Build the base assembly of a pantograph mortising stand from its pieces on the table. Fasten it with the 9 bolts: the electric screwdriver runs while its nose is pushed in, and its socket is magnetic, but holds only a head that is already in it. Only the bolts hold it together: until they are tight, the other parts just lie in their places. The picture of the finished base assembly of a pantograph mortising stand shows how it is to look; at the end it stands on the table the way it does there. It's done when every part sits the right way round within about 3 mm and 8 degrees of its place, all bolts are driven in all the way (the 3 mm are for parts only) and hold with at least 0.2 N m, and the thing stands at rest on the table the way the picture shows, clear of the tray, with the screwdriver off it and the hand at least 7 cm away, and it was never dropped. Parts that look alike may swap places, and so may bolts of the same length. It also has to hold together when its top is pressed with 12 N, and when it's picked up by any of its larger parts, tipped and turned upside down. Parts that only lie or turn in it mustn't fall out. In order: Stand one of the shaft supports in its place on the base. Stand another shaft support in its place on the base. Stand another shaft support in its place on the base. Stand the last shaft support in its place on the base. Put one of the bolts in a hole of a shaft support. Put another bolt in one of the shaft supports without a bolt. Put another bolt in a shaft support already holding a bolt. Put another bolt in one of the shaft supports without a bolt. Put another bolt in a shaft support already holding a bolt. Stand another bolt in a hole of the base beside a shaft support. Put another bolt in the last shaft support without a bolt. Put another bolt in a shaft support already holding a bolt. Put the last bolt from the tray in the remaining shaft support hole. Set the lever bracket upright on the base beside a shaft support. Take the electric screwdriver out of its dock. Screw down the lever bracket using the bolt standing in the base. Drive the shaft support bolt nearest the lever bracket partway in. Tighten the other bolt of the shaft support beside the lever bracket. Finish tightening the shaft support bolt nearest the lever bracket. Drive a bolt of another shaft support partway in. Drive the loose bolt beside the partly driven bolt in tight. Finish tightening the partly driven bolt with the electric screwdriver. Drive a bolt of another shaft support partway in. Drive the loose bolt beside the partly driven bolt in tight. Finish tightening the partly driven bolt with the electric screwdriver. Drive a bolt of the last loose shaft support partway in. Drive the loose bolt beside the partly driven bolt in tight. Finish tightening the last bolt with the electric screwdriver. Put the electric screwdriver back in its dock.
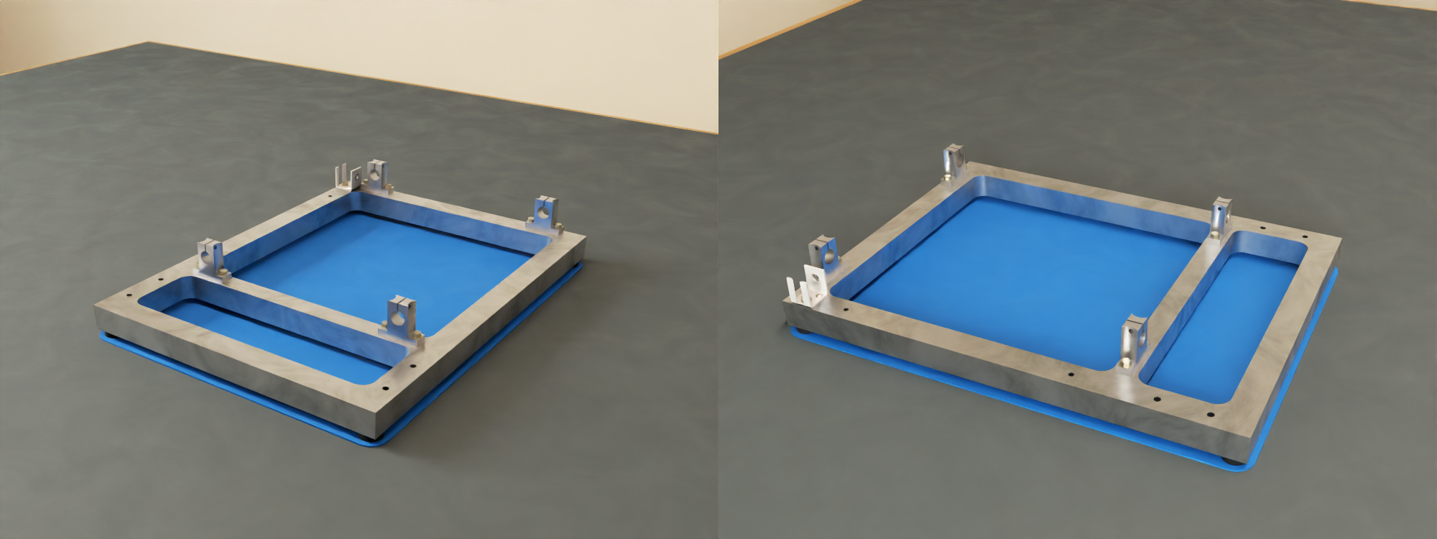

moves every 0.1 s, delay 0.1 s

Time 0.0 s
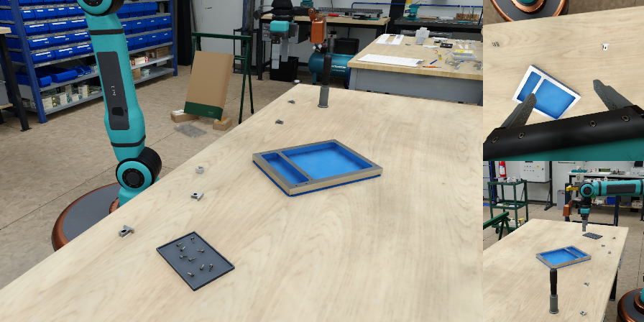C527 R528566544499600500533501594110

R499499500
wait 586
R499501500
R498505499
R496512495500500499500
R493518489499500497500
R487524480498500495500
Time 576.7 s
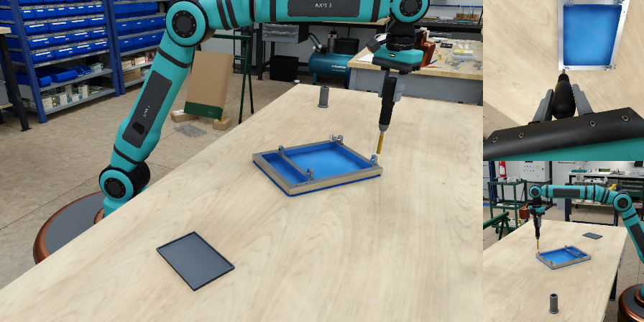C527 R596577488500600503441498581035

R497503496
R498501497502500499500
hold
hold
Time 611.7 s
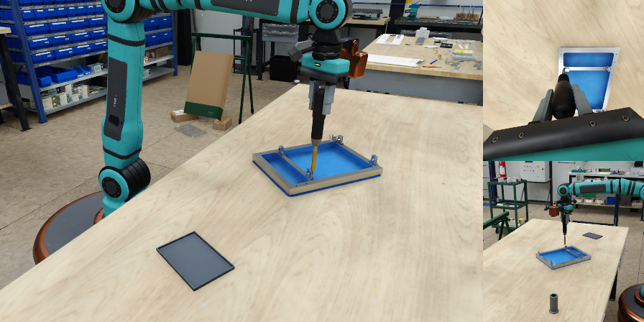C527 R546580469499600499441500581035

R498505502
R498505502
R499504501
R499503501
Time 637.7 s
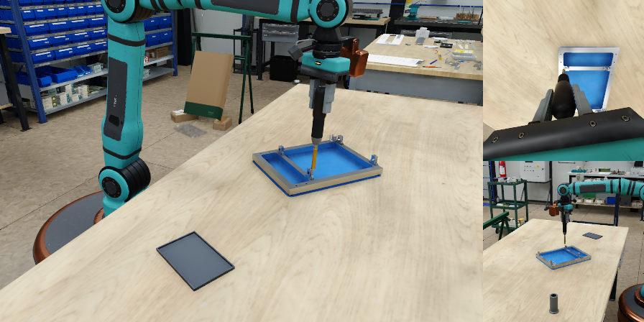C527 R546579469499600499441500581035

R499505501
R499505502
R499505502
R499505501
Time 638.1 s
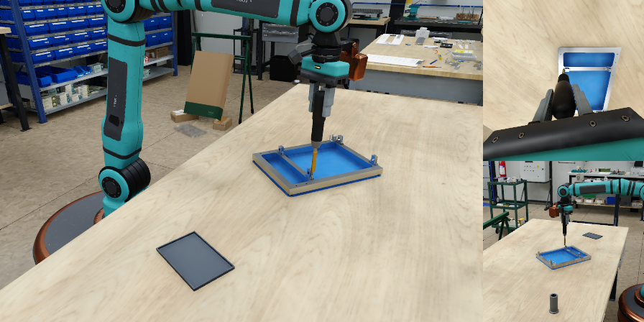C527 R546581469499600499441500581035

R499504501
R499503500
R499501501
hold
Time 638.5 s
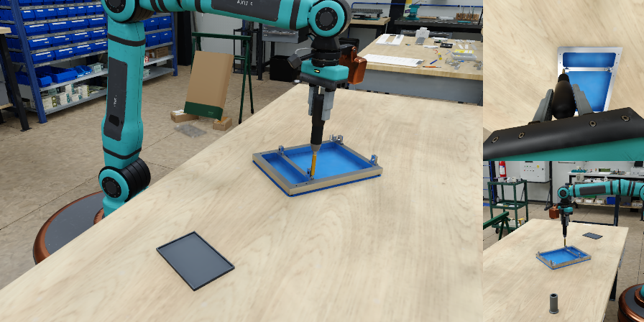C527 R546583469499600499441500581035

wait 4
R499498500
R499500500
R499502500
R499503500
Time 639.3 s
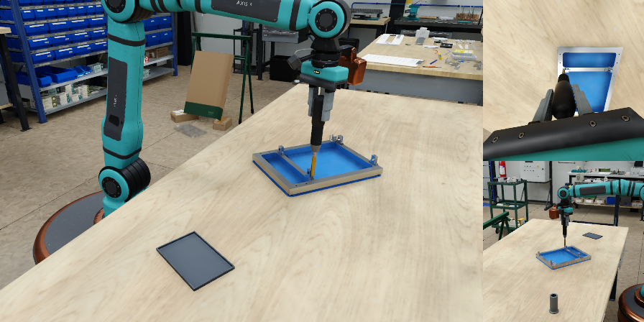C527 R546584469499600499441500581035

R499503500
R499504500
hold
hold
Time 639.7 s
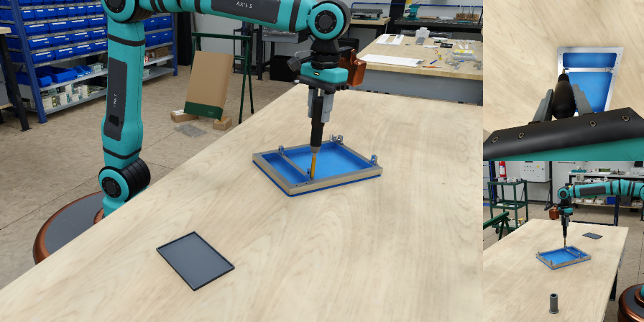C527 R546585469499600499441500581035

hold
hold
hold
R499502501
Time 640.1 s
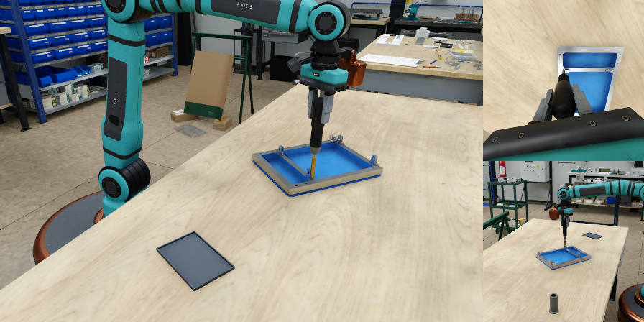C527 R546585469499600499441500581035

hold
R499503501
hold
hold
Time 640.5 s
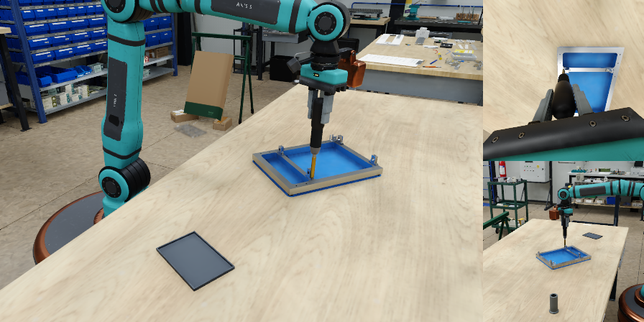C527 R546585469499600499441500581035

hold
hold
R499503500
hold
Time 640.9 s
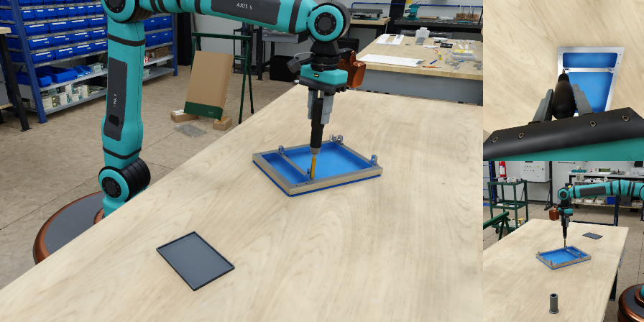C527 R546585470499600499441500581035

hold
hold
hold
hold
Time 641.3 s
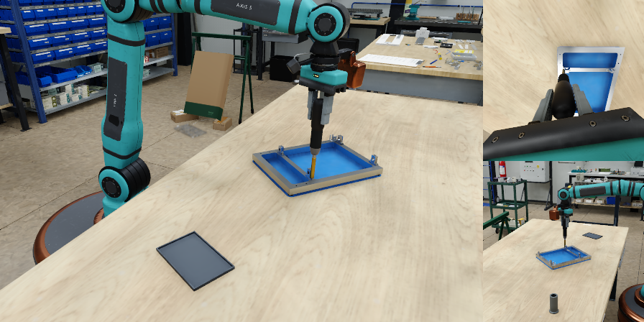C527 R546586469499600499441500581035

R500503500
hold
hold
hold
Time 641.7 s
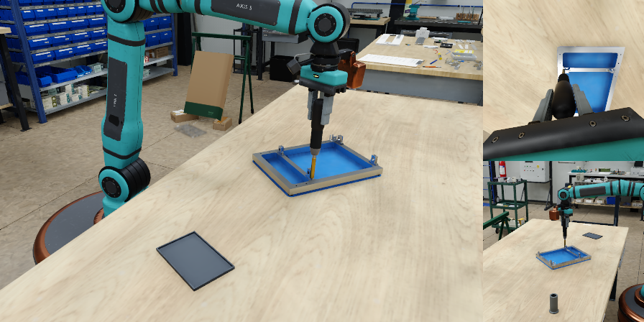C527 R546586469499600499441500581035

hold
R499503501
hold
hold
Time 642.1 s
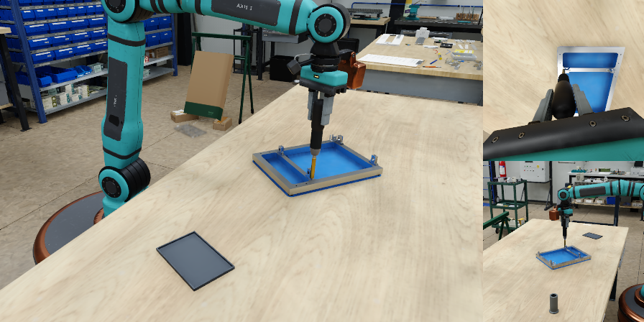C527 R546586469499600499441500581035

hold
hold
R499502500
hold
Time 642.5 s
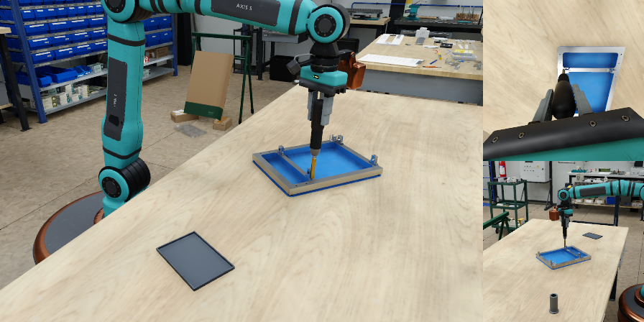C527 R546586470499600499441500581035

R499503500
hold
hold
hold
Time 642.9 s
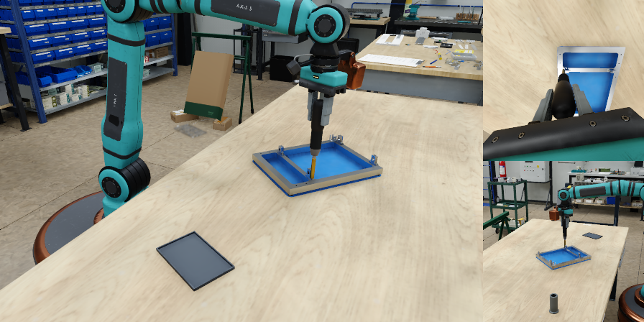C527 R546586469499600499441500581035

hold
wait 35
R499499500
R499495500
R499487501
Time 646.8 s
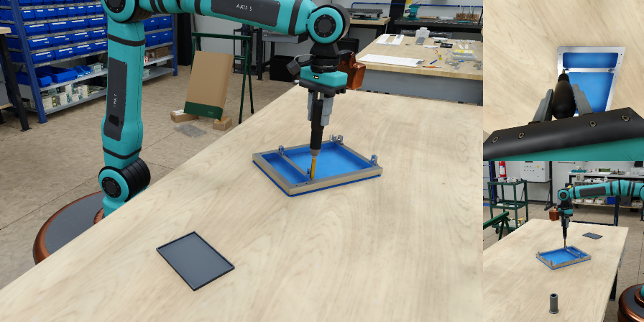C527 R546586469499600499441500581035

R499477501
R499463501
R498448502
R498439504
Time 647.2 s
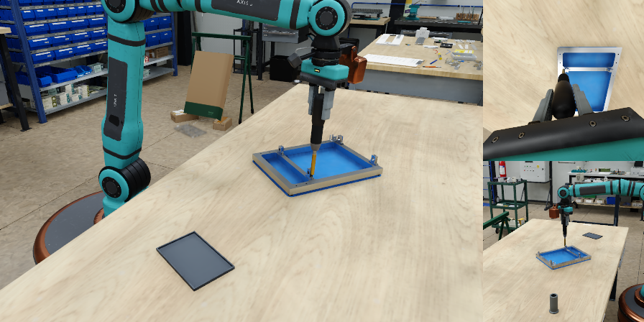C527 R546579470499600499441500581035

R496434507
R494432513
R491432519
R488434527
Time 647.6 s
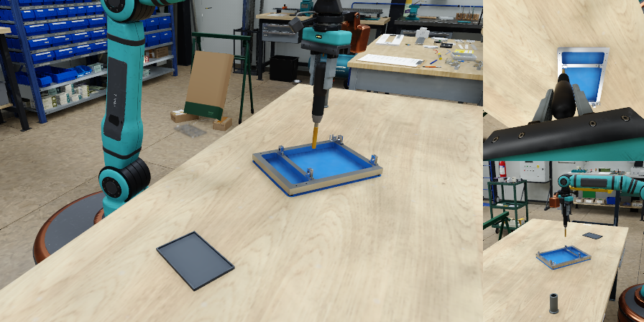C527 R546561471499600499441500581035

R485438535
R482450544
R479466551
R477490554
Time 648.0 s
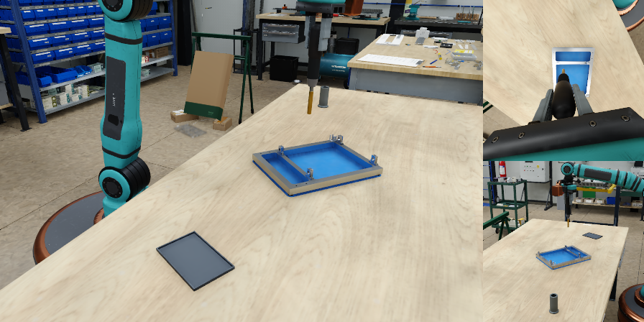C527 R542541481499600499441500581035

R476515553
R479537546
R483552538
R488559529
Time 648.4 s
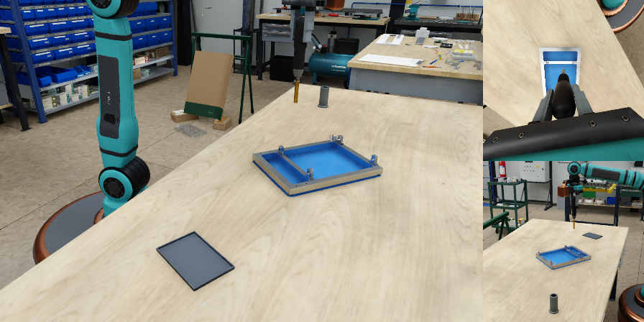C527 R534545500499600498441501581035

R491560520
R493556513
R495548508
R496537504
